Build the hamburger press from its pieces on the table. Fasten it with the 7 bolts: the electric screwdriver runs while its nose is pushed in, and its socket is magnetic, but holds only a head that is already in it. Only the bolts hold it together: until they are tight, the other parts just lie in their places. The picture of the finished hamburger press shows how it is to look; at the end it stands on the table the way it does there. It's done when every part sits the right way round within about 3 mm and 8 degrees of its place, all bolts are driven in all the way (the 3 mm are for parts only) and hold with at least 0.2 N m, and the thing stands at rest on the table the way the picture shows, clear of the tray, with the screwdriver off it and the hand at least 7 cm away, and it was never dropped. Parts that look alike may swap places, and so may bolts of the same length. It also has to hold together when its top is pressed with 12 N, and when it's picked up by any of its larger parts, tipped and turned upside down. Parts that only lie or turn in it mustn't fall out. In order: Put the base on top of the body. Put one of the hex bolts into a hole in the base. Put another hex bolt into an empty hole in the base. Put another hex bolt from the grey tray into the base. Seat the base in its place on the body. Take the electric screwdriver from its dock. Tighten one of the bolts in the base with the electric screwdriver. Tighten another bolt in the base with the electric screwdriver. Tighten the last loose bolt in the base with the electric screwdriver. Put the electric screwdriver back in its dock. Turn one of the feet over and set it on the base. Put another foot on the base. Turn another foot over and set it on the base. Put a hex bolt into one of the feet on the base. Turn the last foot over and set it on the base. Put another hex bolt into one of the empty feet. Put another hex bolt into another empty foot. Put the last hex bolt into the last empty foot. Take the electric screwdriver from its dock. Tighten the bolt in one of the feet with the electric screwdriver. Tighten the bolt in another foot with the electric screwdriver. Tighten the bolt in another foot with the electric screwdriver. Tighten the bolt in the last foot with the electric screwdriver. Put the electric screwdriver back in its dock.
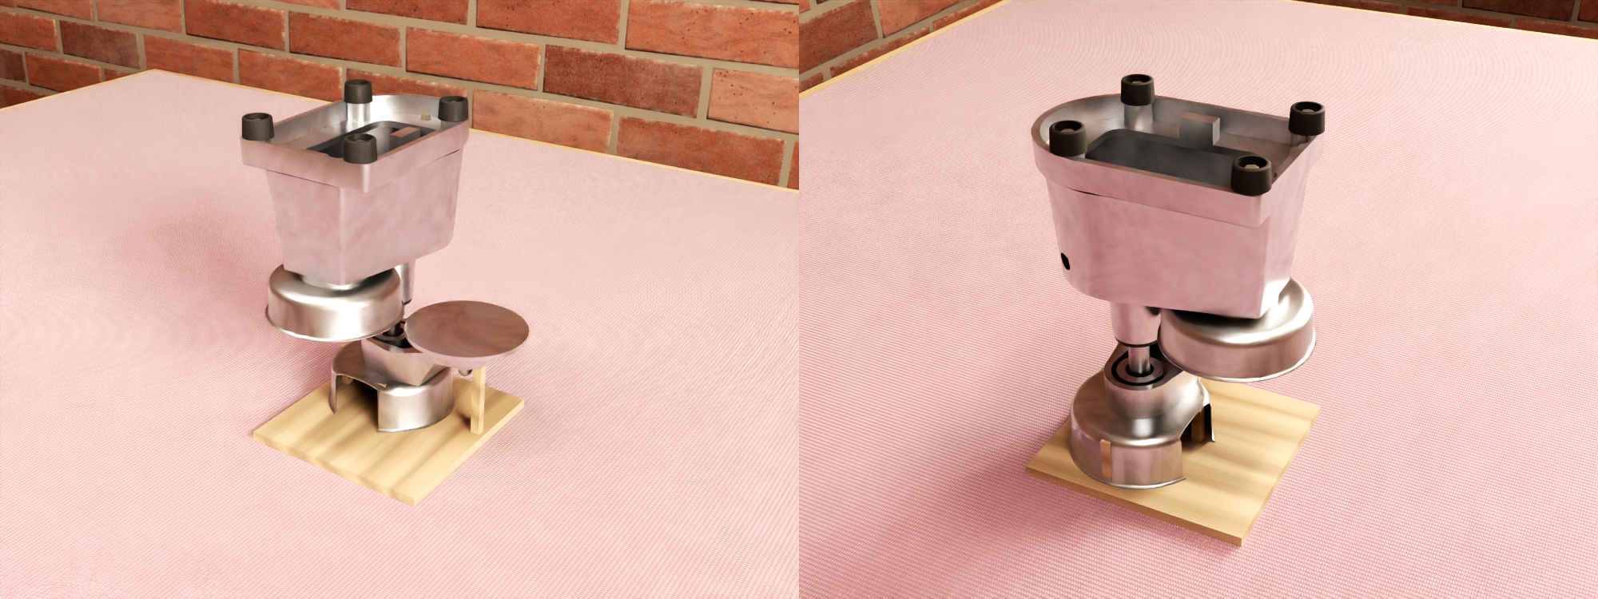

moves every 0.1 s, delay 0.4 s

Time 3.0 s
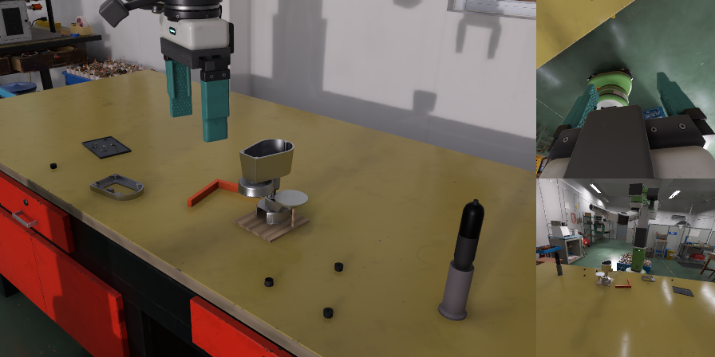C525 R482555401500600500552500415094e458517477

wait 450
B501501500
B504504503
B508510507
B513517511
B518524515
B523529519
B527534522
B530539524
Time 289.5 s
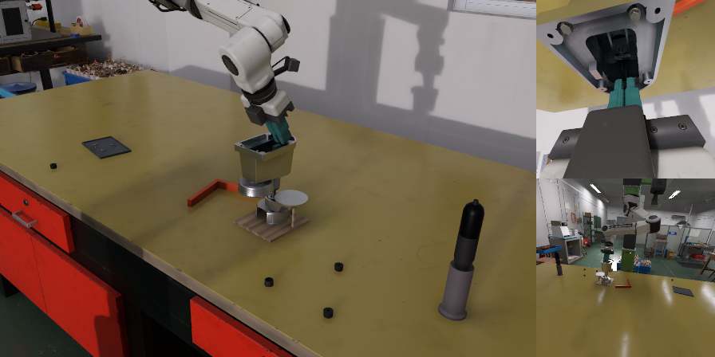C525 R513601511535586538427500568006e446524554

hold
hold
R500500500500500500514
R500500500500500500505
hold
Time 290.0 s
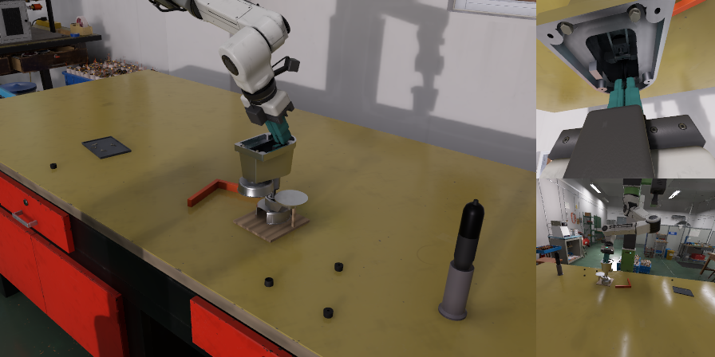C525 R513601511535586538427500568006e446524554

hold
hold
hold
hold
hold
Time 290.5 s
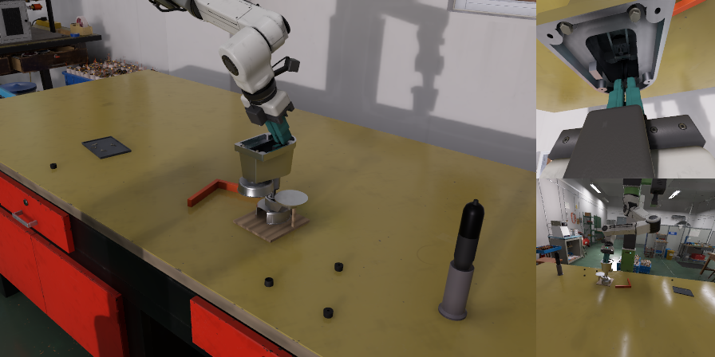C525 R513601511535586538427500568015e446524554

hold
hold
hold
hold
hold
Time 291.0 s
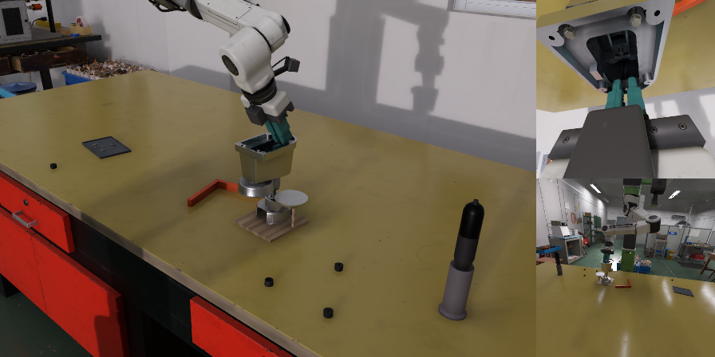C525 R513601511535586538427500568011e446524554

hold
hold
hold
hold
hold
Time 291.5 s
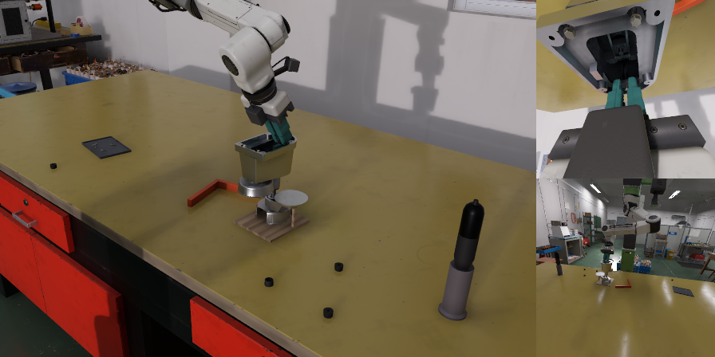C525 R513601511535586538427500568011e446524554

hold
hold
hold
hold
hold
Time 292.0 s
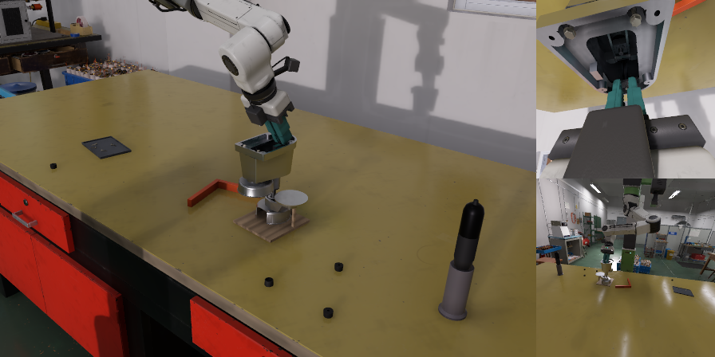C525 R513601511535586538427500568011e446524554

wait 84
R500496500
R499488500
R498483498497500502540
R495486495492500507540
R492492491487500512540
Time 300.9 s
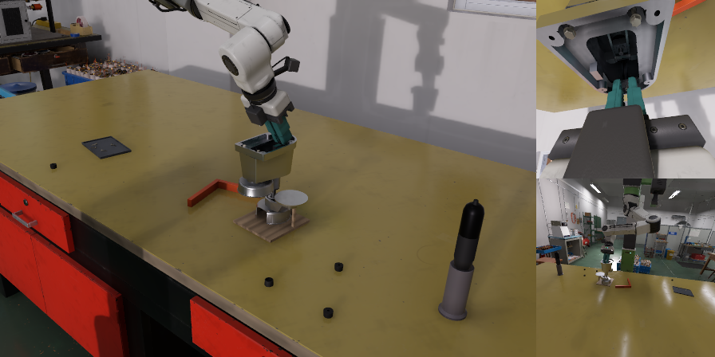C525 R513601511535586538427500568011e446524554

R489498488483500516540e494495503
R488500487481500517540
R489500488482500516540
R491501490486500513540
R494505492490500508540
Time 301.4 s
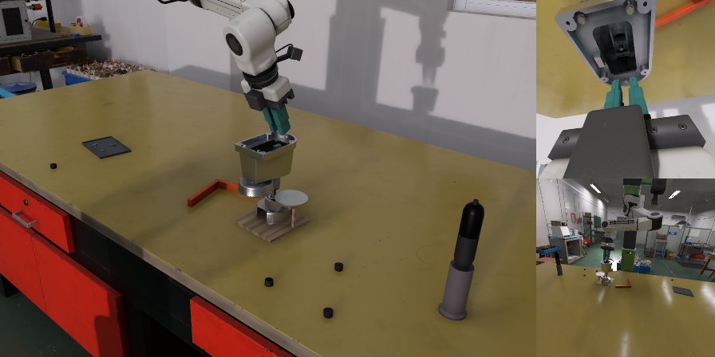C525 R510595509524594526427500568023e445519556

R497507496494500505539
hold
R500501499
R499500499
hold
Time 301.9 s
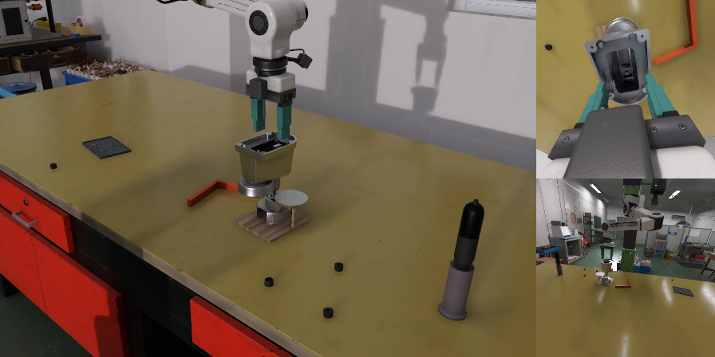C525 R505596503502600501427500568068e443521555

hold
hold
hold
hold
hold
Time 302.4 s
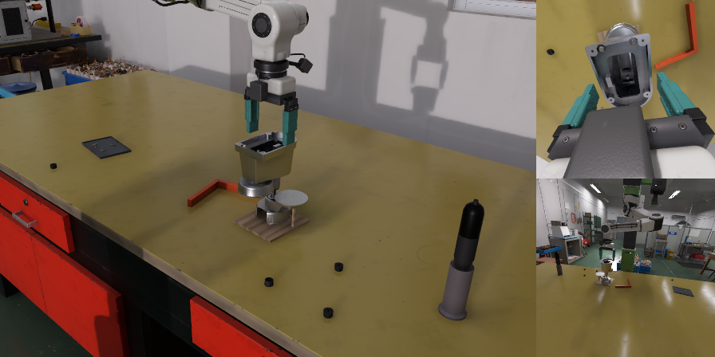C525 R505597503500600500427500568094e443521555

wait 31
R500502500
R500506499
R500509499
R500509500
R500508501
R500507500
R500505500
hold
hold
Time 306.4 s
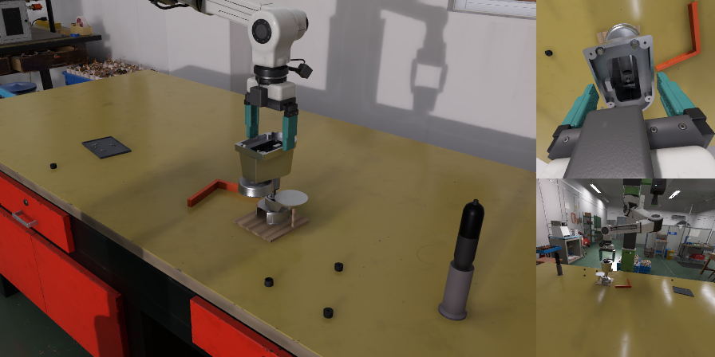C525 R505601503500600500427500568094e443523555

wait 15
R500500499500500500460
R499500499500500500460
R499500500500500500460
R500500500500500500460
R500500500500500500490
R500500500500500500490
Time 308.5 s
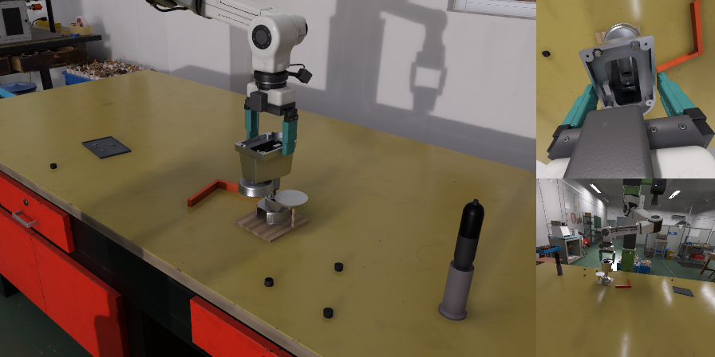C525 R505602503500600500427500568094e443524554

R500499500500500500490
R500496500
R500493500
R500491499
R500491499
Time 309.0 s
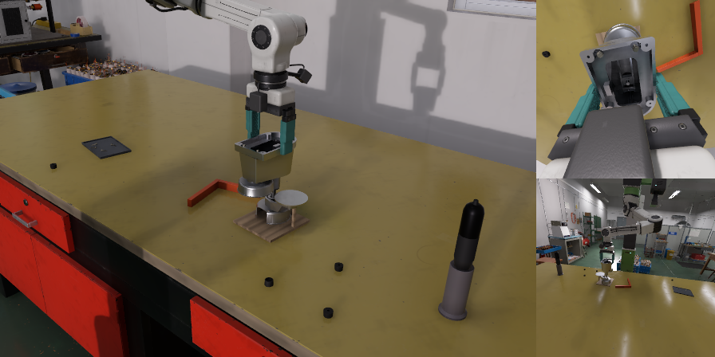C525 R505602503500600500427500568085e443524554

hold
hold
hold
hold
R500499500
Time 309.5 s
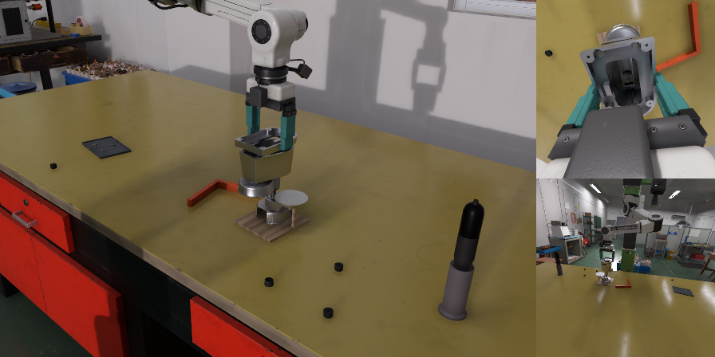C525 R505599503500600500427500568085e443522555

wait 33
R500497500
R500489500
R499478500
R497468497
R496465494
R494472492
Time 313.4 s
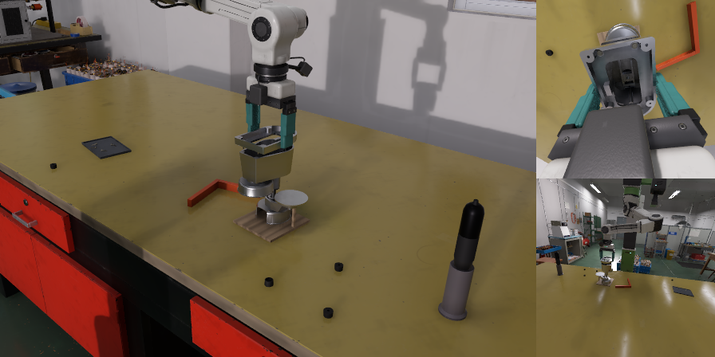C525 R505597503500600500427500568085e443521555

R493483492
R496492496
R499497499
hold
hold
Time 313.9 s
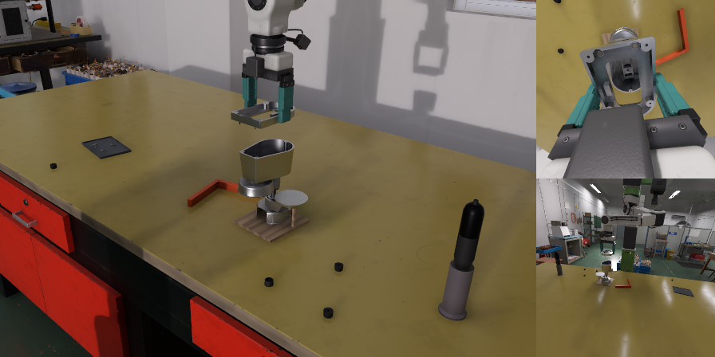C525 R503583501500600500427500568085e443514557

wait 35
R499503500
R499512500500501500500
R499521501
R499526501500502500500
R499526501
